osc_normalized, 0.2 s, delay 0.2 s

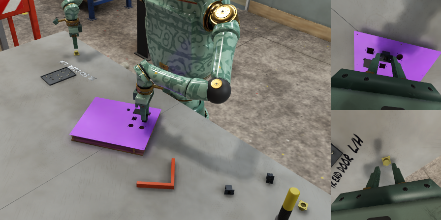R 267 -567 61, 0 1 -100, -50 -87 0, 33. L 395 136 65, 1 1 -100, 86 52 1, 32. Base. Camera 1137 946 972, -57 -53 -63, -71 71 4

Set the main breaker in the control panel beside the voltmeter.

[0.000, 0.000, 0.000, 0.000, 0.000, 0.000, 0.40, -0.003, 0.004, -0.006, 0.000, 0.000, 0.000, 1.00, 0.000, 0.000, 0.000]
